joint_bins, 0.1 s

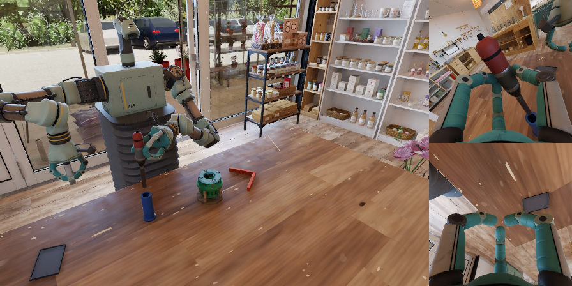R joints 109 70 -105 118 -118 108 -103, 402 -374 959, 0 -1 -100, 42 -91 1, 14, tips 0 -15 133, 13 8 133, -13 7 132. L joints 42 9 -48 114 -161 49 -87, 517 -161 1051, 50 -87 -3, -86 -50 5, 20, tips 0 30 147, 6 -11 139, -5 -11 139. Torso joints 334. Base. Camera 1256 -401 1460, -72 52 -46, 59 81 -1

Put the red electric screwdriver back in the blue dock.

128 128 128 128 128 128 128 24 128 128 128 128 128 128 128 128 128 128 128 128 127 128 127 128 9 128 128 128 128 128 128 128 128 128 128 128 128 128
